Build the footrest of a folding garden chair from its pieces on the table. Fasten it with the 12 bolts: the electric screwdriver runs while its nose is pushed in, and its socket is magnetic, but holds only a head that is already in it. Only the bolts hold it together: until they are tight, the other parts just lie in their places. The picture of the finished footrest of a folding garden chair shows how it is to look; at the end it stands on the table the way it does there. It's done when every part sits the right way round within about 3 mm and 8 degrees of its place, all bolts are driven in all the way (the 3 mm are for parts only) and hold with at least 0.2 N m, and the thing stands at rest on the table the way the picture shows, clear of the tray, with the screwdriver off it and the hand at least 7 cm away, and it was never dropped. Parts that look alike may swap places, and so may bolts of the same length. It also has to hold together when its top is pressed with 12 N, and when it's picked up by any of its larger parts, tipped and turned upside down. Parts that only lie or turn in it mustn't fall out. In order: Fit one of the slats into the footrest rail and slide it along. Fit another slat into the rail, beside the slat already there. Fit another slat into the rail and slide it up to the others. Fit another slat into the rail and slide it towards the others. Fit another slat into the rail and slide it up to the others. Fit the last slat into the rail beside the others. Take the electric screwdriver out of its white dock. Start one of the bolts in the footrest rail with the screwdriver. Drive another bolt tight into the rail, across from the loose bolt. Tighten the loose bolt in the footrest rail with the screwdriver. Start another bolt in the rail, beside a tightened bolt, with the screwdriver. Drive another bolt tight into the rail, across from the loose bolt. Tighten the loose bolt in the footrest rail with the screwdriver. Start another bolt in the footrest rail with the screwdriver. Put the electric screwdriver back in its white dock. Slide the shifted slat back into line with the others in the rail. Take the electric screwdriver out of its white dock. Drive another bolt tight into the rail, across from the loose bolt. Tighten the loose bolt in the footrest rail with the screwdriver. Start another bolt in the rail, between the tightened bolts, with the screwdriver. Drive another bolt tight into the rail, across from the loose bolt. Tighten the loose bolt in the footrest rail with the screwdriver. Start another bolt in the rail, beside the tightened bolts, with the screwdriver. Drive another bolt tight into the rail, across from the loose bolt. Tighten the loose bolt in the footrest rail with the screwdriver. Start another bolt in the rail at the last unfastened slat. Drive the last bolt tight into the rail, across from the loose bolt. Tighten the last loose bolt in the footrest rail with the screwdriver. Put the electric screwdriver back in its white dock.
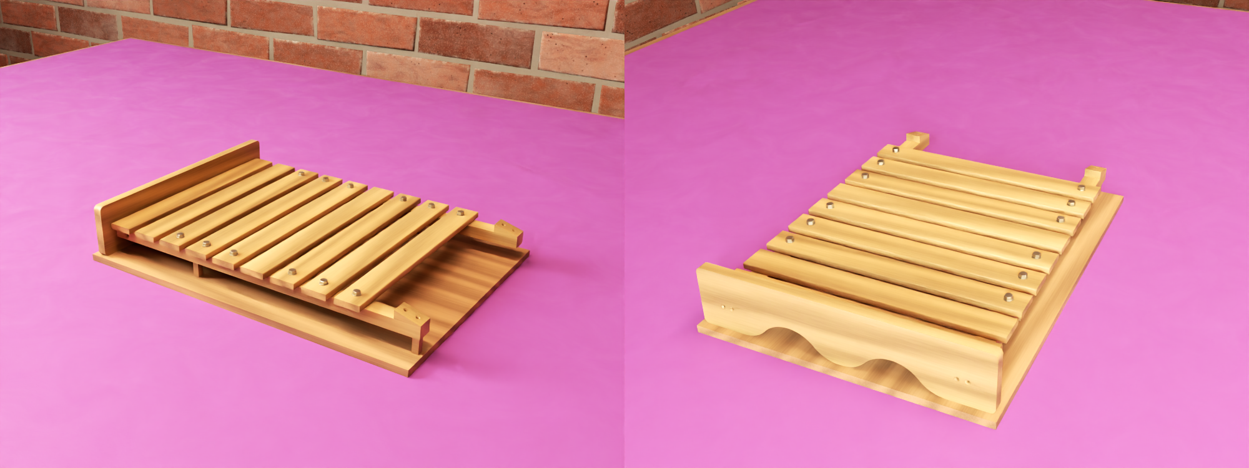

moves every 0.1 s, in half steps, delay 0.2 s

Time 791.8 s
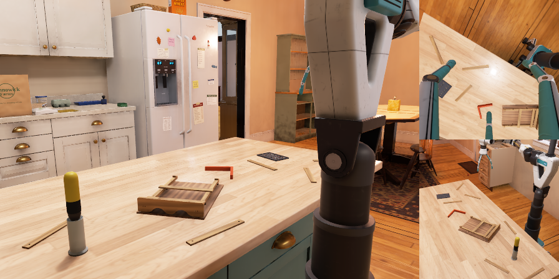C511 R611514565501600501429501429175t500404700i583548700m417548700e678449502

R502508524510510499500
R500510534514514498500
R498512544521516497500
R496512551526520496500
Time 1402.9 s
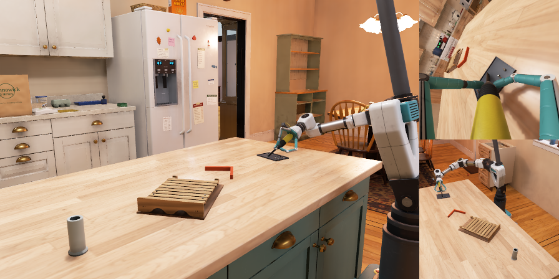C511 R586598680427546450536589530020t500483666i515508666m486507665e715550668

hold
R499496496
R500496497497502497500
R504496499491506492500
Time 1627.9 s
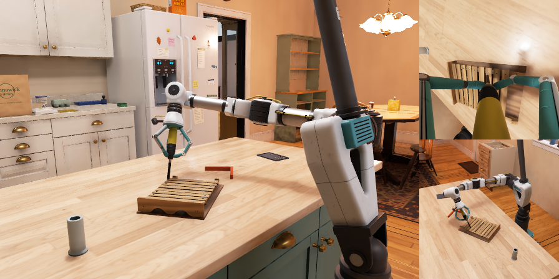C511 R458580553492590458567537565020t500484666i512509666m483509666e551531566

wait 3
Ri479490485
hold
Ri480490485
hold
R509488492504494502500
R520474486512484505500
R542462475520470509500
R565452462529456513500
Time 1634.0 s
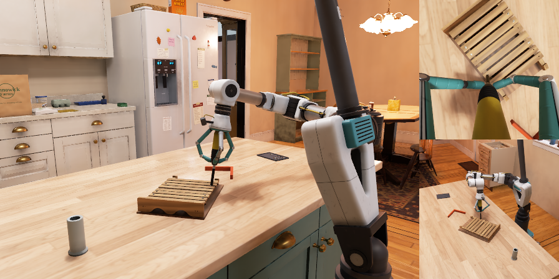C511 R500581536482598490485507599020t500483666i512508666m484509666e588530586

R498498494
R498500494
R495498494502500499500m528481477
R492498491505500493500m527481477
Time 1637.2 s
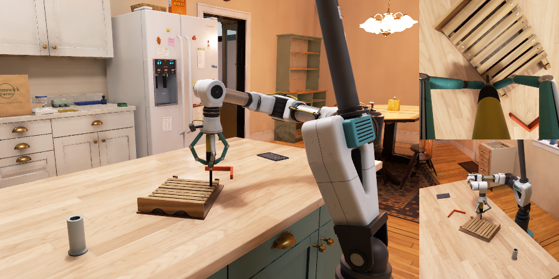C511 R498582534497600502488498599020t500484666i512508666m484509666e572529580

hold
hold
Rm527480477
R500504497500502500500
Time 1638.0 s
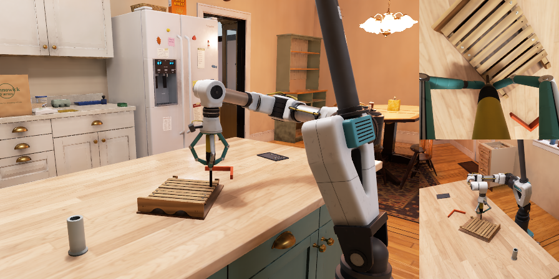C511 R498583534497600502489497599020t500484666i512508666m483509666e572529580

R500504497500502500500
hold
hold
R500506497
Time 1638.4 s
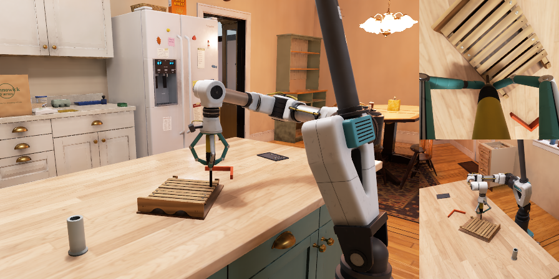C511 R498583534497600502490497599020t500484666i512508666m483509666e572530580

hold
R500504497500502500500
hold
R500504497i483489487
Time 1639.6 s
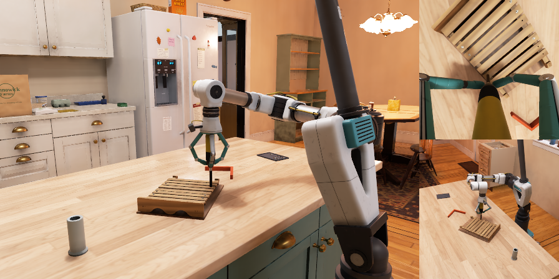C511 R498582534498600502490498599020t500483666i514506666m486511666e571529579

Ri480494487m523477478
R500498497e508492504
Rm522476478
hold
hold
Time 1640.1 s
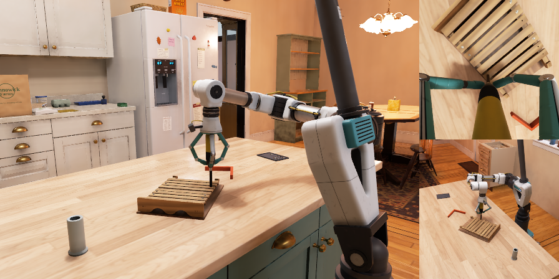C511 R498582534498600502490498599020t500483666i514507666m486511666e571529580

Ri480494487
hold
hold
Ri480495488m522476478
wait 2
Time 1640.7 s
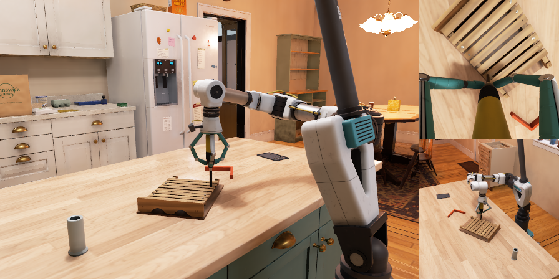C511 R498582534497600502490498599020t500483666i514507666m486510666e572528580

hold
hold
hold
Rm522476478
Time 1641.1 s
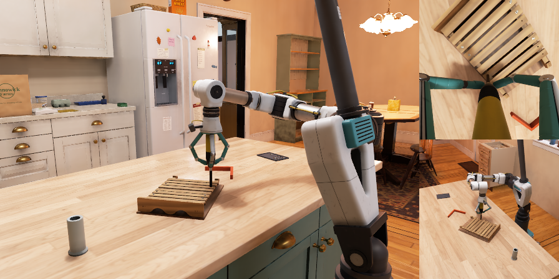C511 R498582534497600502490498599020t500483666i514507666m485510666e572528580

R500500497500502500500
R500502497
R500504497
hold
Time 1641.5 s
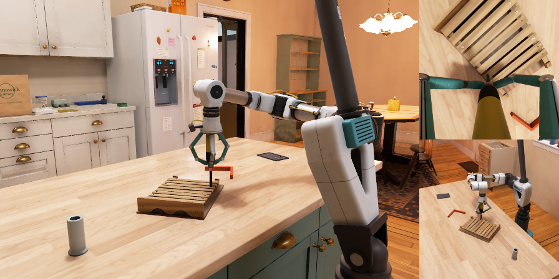C511 R498582534497600502490498600020t500483666i514507666m485510666e572528580

R500504497500502500500
hold
hold
R500504497
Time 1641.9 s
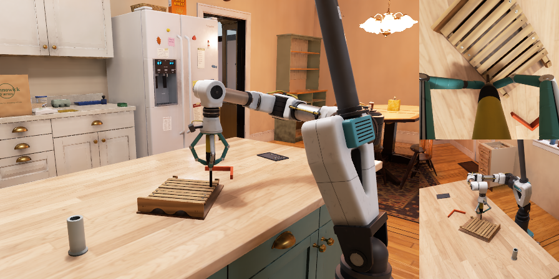C511 R498583534497600502491498600020t500483666i513507666m485510666e572528580

R500504497500502500500
hold
Ri480495487
R500496497500500500500m522475477
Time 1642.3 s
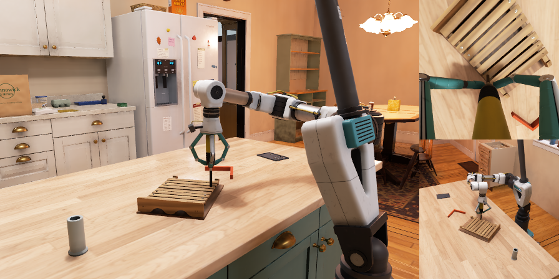C511 R498583534497600502492498600020t500483666i514507666m486510666e572528580

Rm522476478
hold
hold
hold
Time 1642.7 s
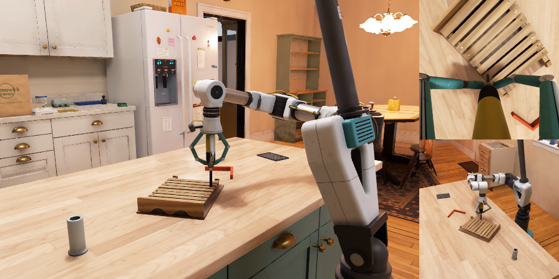C511 R498583534497600502492498600020t500483666i513508666m485509666e572528580

hold
hold
R500498497
hold
R500496497
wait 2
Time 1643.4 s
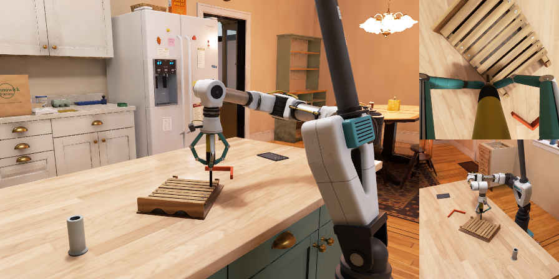C511 R498582534497600502492498600020t500483666i513508666m485509666e572528580

hold
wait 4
R505498493505500503500
R508498488512500508500
R512500483519500513500
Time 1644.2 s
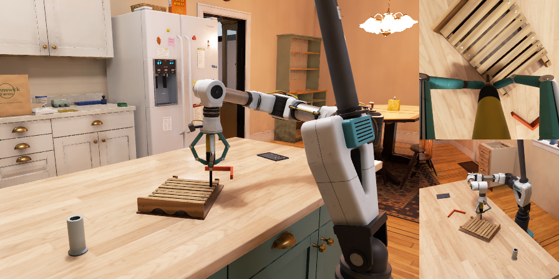C511 R498582534497600503492497600021t500483666i513508666m484509666e572528580

R512500480522500513500
R512500480522500513500
R513502481522500513500
R513502481520500515500
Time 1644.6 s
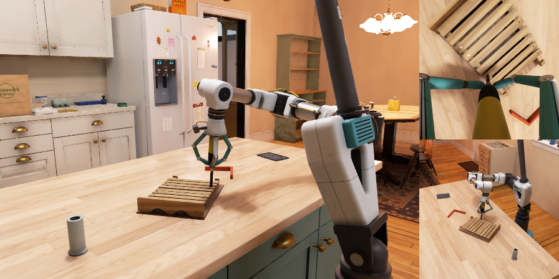C511 R499582532490599512492487599021t500483666i513508666m484509666e573526580

R513502481521500516500
R512504480523500515500e494474492
R512504480523500515500e493458488
R512506480523500515500e490454485
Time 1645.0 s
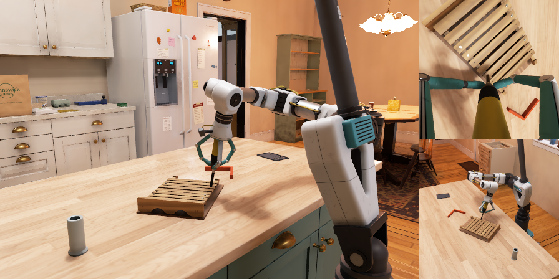C511 R500583530480594526494473596020t500483666i513508666m484509666e572522579

R513506481522500513500
R510502484516500510500i481493487
R507496489
R506490495
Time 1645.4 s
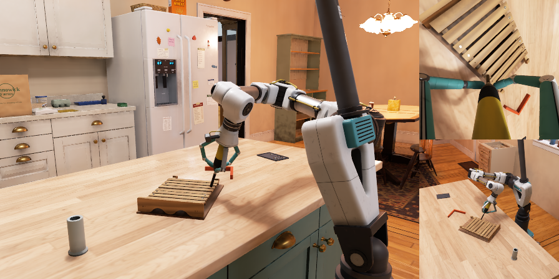C511 R502583528472588538497460592021t500483666i513509666m484509666e569515575

R509484498
R513478500e518486506
R517474502e522476505
R514478501m525479478
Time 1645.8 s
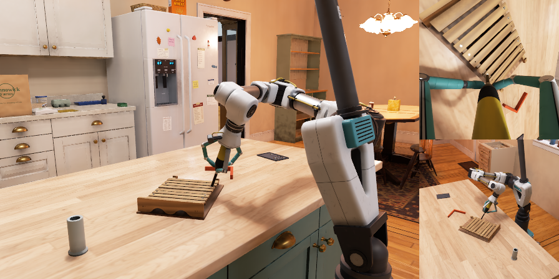C511 R503582528471588539497459591021t500483666i512509666m483508666e569513575

hold
Ri482492487
hold
hold
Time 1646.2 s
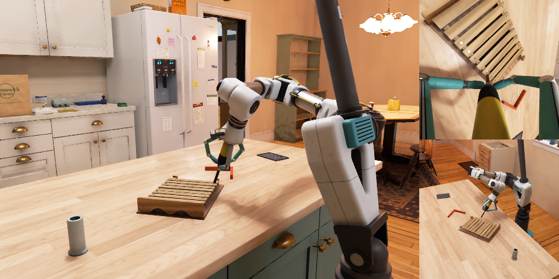C511 R505580529471588539497459591021t500483666i512509666m483508666e571511576

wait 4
Ri483491487
hold
hold
Rm526479477
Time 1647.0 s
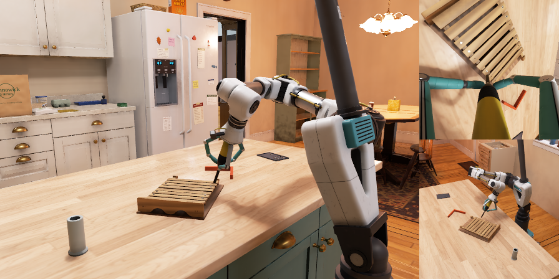C511 R505580529471588539497459591021t500483666i512508666m483508666e571510576

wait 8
Rm525480477
hold
Rm526480477
Ri483491487
hold
hold
Rm526479477
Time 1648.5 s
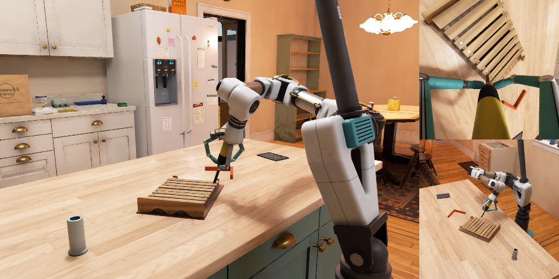C511 R505580529471588539497459591021t500483666i512508666m484508666e571510576

hold
hold
hold
hold
hold
hold
hold
hold
hold
Ri483491487
hold
hold
hold
hold
hold
hold
hold
Ri483490488
hold
hold
Rm526479476
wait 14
Rm526480476
hold
hold
hold
hold
hold
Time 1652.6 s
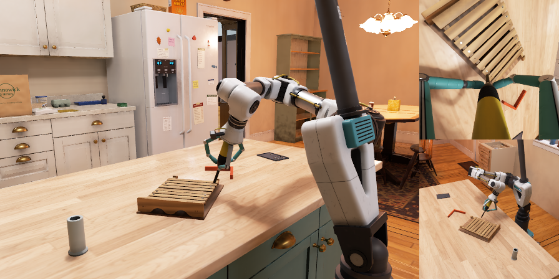C511 R505580529471588539497459591021t500483666i513507666m484508666e571510576

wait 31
Rm526479476
hold
hold
hold
hold
hold
hold
hold
hold
hold
hold
hold
hold
hold
hold
hold
hold
hold
hold
hold
hold
hold
hold
hold
hold
hold
hold
hold
Ri483490488
hold
hold
hold
hold
hold
hold
hold
hold
hold
hold
hold
hold
hold
hold
hold
hold
R500486497
R500472497
R500464497
R502464496
R502474496
hold
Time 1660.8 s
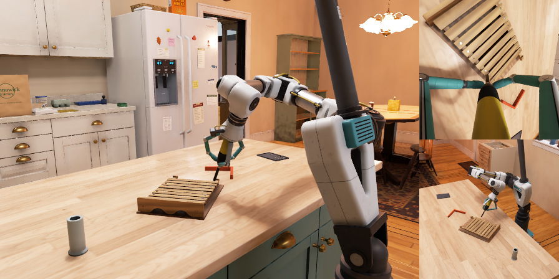C511 R505576529471588539497459591021t500483666i513507666m484508666e572508575

R500490497
R500494497
hold
hold
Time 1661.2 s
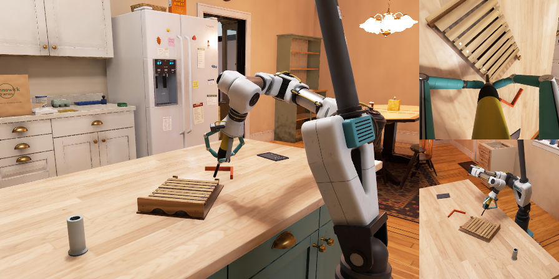C511 R505574529471588539497459591021t500483666i513507666m484508666e572508575

hold
B500498500
B500491500
B500482500
B500472500
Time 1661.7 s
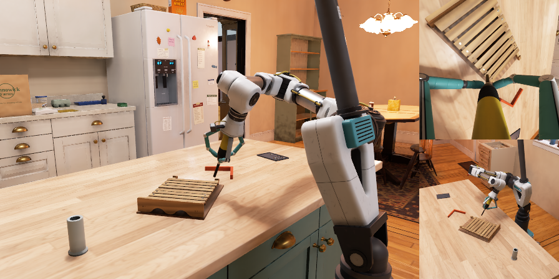C511 R505574529472588539497459591021t500483666i513507666m484508666e572508575

B501463500
B501455501
B501449501
B500444501
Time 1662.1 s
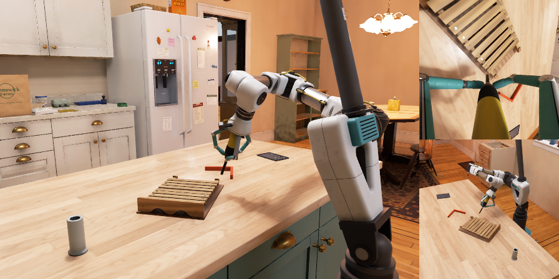C511 R516574541471588539497459591021t500483666i513507666m484508666e585508588

R496496493500500500500 B501440500
R496496493 B501436500
R499496496 B501432501
B500429501
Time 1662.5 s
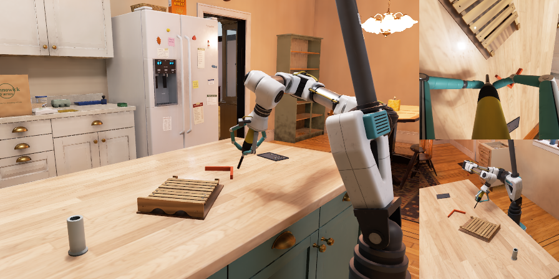C511 R533574559471588539497459591021t500483666i513507666m484508666e601508606

B501428500
B501430500
B501433501
B501437501
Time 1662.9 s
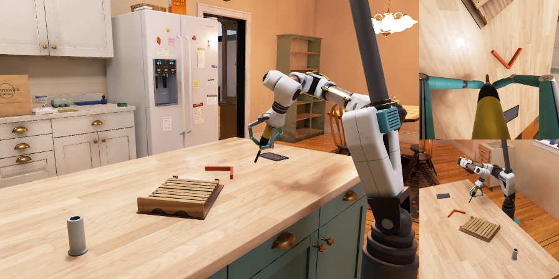C511 R554574582471588538497459591021t500483666i513507666m484508666e622508629

B501442500
B500448500
B500453500
B500459500
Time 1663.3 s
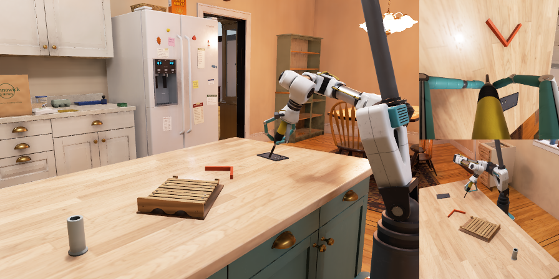C511 R569574599471588538497459591021t500483666i513507666m484508666e634507643

B501467500
B501476500
B500486500
hold
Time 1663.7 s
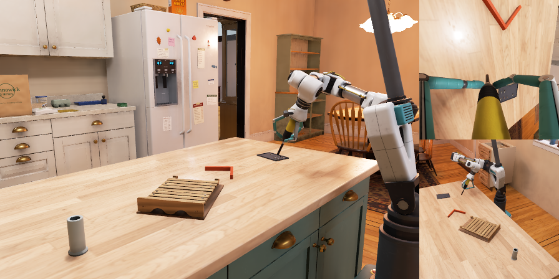C511 R582574612471588538497459591021t500483666i513507666m484508666e648507658

hold
hold
hold
hold
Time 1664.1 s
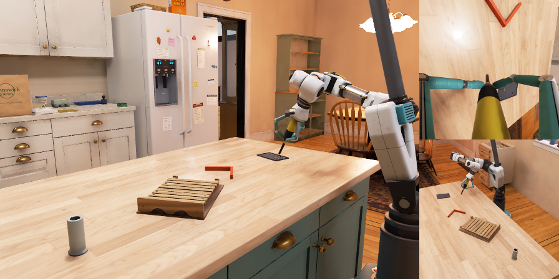C511 R580574610471588539497458591021t500483666i513507666m484508666e647507657

hold
hold
hold
hold
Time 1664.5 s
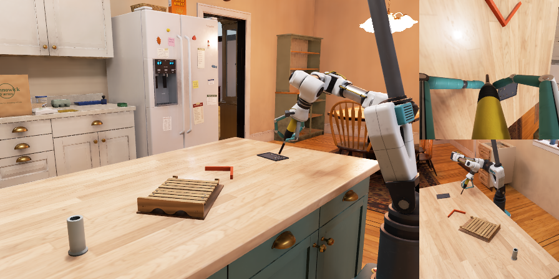C511 R583574613471588538497459591021t500483666i513507666m484508666e650508659

hold
hold
hold
hold
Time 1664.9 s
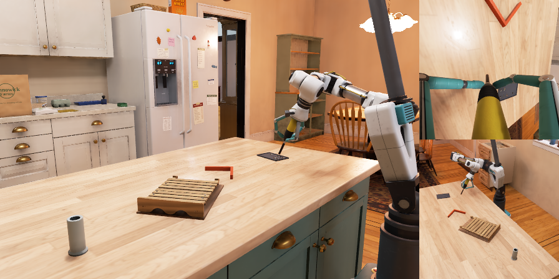C511 R581574611471588539497459591021t500483666i513507666m484508666e648507658

R508496504 B500500500
hold
hold
hold
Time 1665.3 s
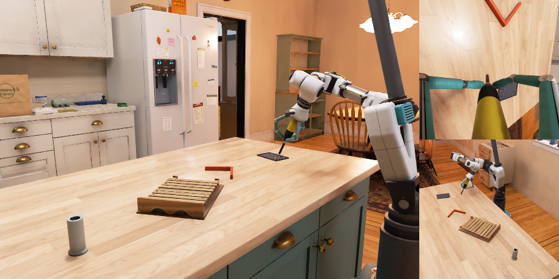C511 R583574612471588538497459591021t500483666i513507666m484508666e649508659

hold
hold
hold
hold
